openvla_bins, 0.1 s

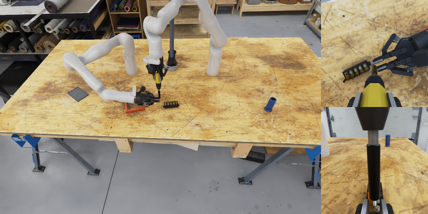R -27 -51 1273, 98 7 18, 8 73 -68, 14. L -15 -177 1143, 6 69 72, -93 -23 29, 31. Camera 965, -5 -69 -73

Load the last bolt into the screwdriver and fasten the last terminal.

128 128 128 128 128 128 42 131 128 128 128 128 128 62
